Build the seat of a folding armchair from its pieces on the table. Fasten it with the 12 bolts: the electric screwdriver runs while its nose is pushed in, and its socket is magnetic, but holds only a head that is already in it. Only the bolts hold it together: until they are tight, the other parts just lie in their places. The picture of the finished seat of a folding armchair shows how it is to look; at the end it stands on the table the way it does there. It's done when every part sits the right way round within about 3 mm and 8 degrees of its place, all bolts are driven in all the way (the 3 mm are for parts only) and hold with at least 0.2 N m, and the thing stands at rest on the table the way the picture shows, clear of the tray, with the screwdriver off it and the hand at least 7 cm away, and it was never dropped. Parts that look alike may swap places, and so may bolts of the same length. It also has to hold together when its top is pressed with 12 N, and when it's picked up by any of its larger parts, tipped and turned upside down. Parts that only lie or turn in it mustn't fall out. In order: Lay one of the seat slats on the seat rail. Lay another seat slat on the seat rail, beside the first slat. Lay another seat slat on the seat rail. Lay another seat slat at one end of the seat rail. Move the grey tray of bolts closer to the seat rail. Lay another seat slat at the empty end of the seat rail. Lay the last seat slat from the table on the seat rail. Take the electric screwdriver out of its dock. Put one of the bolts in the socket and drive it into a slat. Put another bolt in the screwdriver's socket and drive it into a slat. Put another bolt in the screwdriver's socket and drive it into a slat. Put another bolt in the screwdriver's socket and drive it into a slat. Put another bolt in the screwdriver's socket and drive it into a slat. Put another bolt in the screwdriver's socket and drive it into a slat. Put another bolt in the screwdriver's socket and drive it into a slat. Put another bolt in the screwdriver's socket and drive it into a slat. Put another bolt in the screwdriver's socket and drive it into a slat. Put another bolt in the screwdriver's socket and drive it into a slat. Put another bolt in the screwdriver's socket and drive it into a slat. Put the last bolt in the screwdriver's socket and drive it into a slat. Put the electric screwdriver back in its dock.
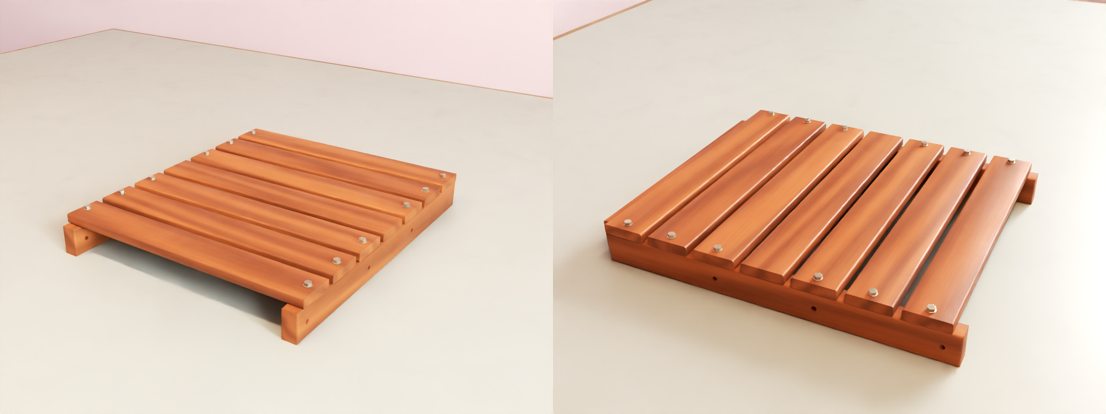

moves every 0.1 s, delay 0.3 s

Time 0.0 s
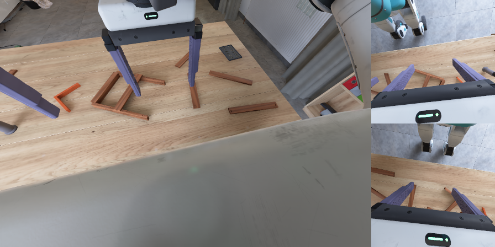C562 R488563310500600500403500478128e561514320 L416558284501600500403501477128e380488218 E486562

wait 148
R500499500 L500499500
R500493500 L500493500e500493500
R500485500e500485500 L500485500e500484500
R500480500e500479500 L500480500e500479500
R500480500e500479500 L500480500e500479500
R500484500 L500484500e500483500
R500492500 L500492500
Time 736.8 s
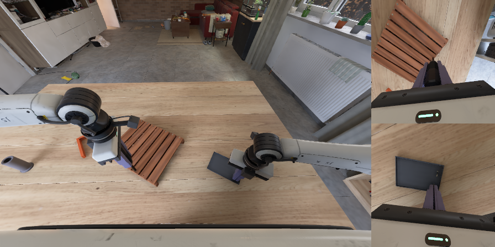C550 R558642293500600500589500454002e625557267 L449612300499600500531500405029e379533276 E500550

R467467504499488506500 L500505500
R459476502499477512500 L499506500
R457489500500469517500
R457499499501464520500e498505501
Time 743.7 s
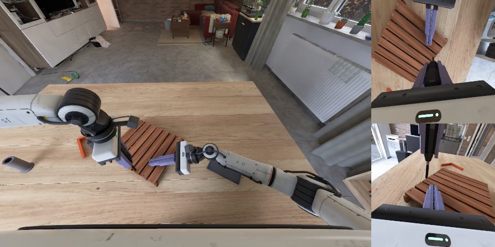C550 R463635309405532499499500600002e588597268 L449611300499600500531500405029e379533276 E500550

R501485500500500507500 L523470512
R501479500499500514500 L525480512
R501483500499500515500 L519494509
R502489501500500513500 L511504506
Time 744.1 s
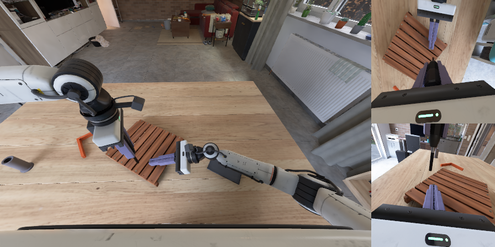C550 R463633309405531499499500600002e589596269 L456598304499600500531500405029e384527280 E500550

L505505503
R500499500500500502500
L500500500
hold
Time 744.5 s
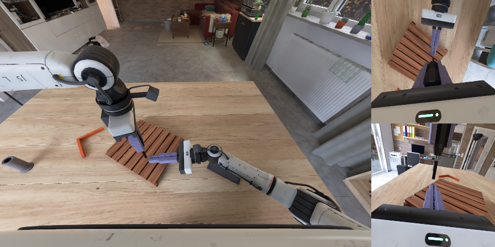C550 R464626309401512499499500600002e587603260 L463596307499600500531500405029e391524287 E500550

hold
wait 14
L503500501
L507502502e506497505
L506503502
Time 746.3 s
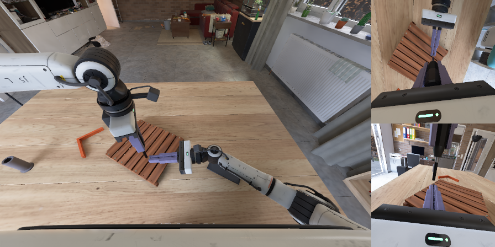C550 R464626309401512498498500600002e586603260 L463597307499600500531500405029e391525287 E500550

R500499500 L502502501
L500502500
R500500500 L499502500
hold
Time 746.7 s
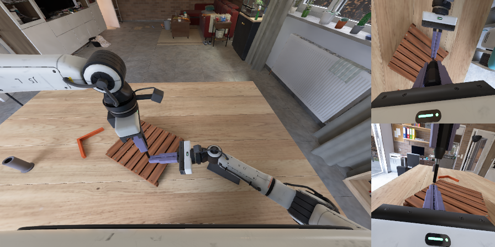C550 R464627309401512498498500600002e586603259 L465598308499600500531500405029e393524289 E500550

L500501500
L500501500
L500501500
L499501500
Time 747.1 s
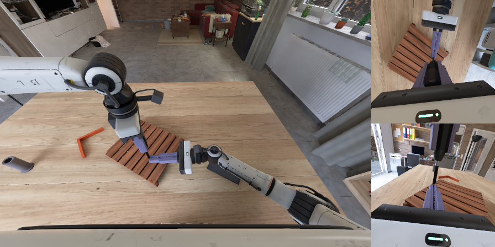C550 R464626309401512498498500600002e586603260 L465599308499600500531500405029e393525289 E500550

L499501500
L499501500500486500500
L499501501500467501500
L499501501500457501500
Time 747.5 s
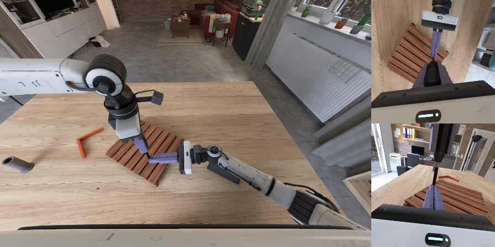C550 R464627309401512498498500600002e586603260 L465600308500600500531500405029e393525289 E500550

L499501501500455501500e501496500
L499501500501455501500
L499501500501455501500
L499501500500455500500
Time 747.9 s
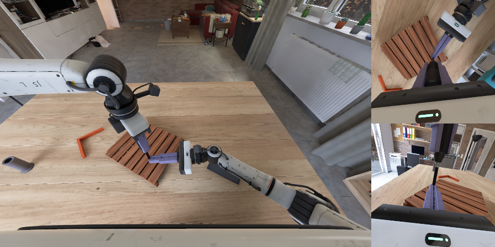C550 R464627309401512498499500600001e586603260 L465600308500600499573500432029e393526289 E500550

L499501501500455500500e500496499
L499501500500455500500
L499500500500455501500
L499500499500456501500
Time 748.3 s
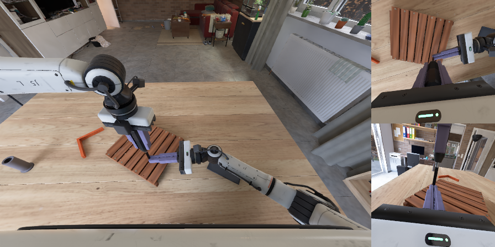C550 R464627309401512499499500600001e586603260 L465600309500600499600500495029e393524288 E500550

L499501500501459500500
L500501500501474500500e500496499
L500501500500493500500
L500500500500504500500
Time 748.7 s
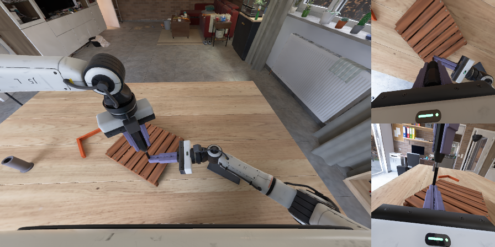C550 R464626309401512498498500600001e586603260 L464600309500600499581501559029e393523288 E500550

L500501500500507500500
L500501500500508500500
L500501500500508500500
L500501500501507500500
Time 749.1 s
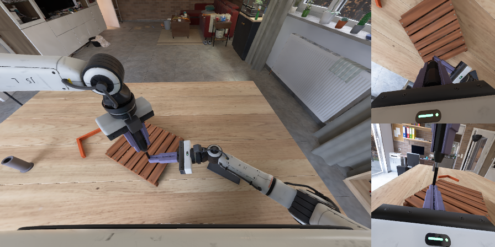C550 R464626309401512499499500600002e586603260 L464600309500600499574501567029e393521288 E500550

L500500500501507500500
L500500500500505500500
hold
R500499500500500501500
